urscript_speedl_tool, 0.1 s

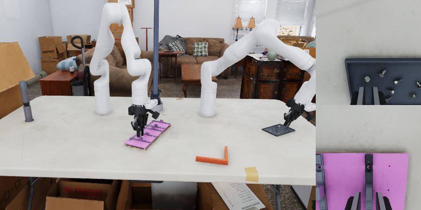R -82 522 1109, -1 100 0, -42 0 -91, 19. L 699 541 1268, -16 94 30, -88 0 -47, 8. Camera 585, 0 33 94, 100 0 0

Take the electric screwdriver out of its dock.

speedl(in_tool([-0.164, -0.035, -0.125, -0.06, -0.04, 0.31]), a=5) # right
rq_move(80) # right
speedl(in_tool([0.000, 0.000, 0.000, 0.00, 0.00, 0.00]), a=5) # left
rq_move(228) # left
